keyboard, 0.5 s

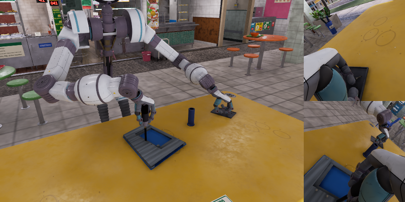R -51 549 958, -3 100 -4, 71 5 70, 23, tips 21 31 152, 33 72 153, 9 77 154. L 473 690 1272, 2 99 -12, -100 2 8, 0, tips 24 -43 133, 27 -73 135, 8 -54 93. Base. Camera 1458, -1 42 91, 100 3 0

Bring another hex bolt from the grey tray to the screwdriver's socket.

R> x15 L> f3 x1
